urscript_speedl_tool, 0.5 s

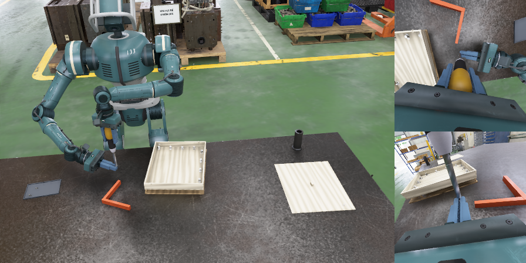R -414 975 1216, 94 27 -21, -22 -1 -98, 2. L -403 821 1213, -1 100 -2, -94 0 35, 36. Base. Camera 1035, -2 55 84, 100 4 0

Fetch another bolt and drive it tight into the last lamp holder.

speedl(in_tool([-0.001, 0.000, 0.000, 0.00, 0.00, 0.00]), a=5) # right
rq_move(232) # right
speedl(in_tool([0.000, 0.000, 0.000, 0.00, 0.00, 0.00]), a=5) # left
rq_move(255) # left
set_base([0.000, 0.000, 0.000])
